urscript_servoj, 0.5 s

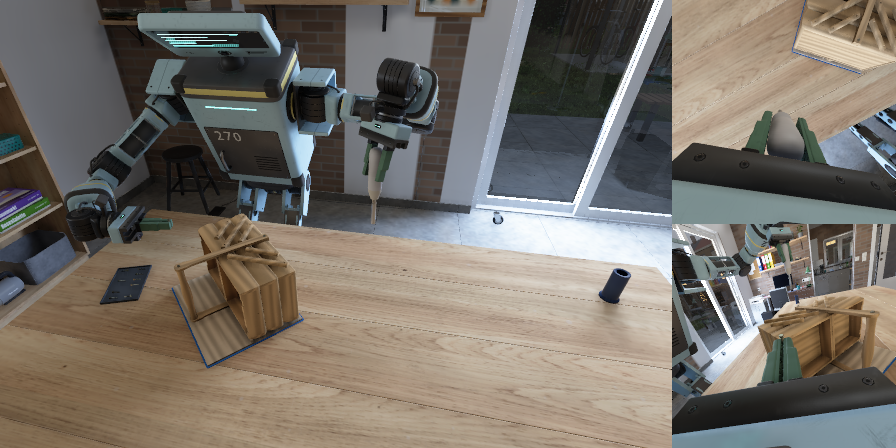R joints 74 29 -55 72 -38 72 90, 521 -43 949, -25 97 -3, 97 25 0, 2. L joints 106 80 -52 98 99 -105 -20, 444 487 1112, 20 -17 -97, -65 -76 0, 33. Torso joints 425. Base. Camera 1211 565 1468, -82 -18 -54, -21 98 0
servoj([1.2964, 0.4991, -0.9654, 1.2574, -0.6664, 1.2524, 1.5767]) # right
rq_move(250) # right
servoj([1.8445, 1.4035, -0.9138, 1.7134, 1.7242, -1.8268, -0.3560]) # left
rq_move(177) # left
set_torso([0.425])
set_base([0.000, 0.000, 0.0000])

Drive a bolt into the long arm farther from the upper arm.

servoj([1.3119, 0.5105, -0.9603, 1.2864, -0.6667, 1.2413, 1.5963]) # right
rq_move(245) # right
servoj([1.9934, 1.2121, -1.0162, 1.6803, 1.6891, -1.8458, -0.2034]) # left
rq_move(255) # left
set_torso([0.419])
set_base([0.000, 0.000, -0.0001])
